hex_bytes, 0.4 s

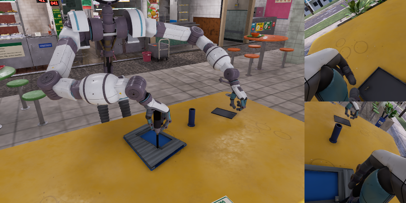R 12 549 901, -7 100 0, 96 6 27, 20, tips 21 32 152, 34 69 153, 8 78 154. L 562 667 1291, -10 99 -6, -49 1 87, 0, tips 25 -43 133, 27 -74 135, 8 -54 93. Base. Camera 1458, -1 42 91, 100 3 0

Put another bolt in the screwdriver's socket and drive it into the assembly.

7FE811887800800800F3B800800800800800800800800800800800800800800800FE9800800800800800800800800800800800800
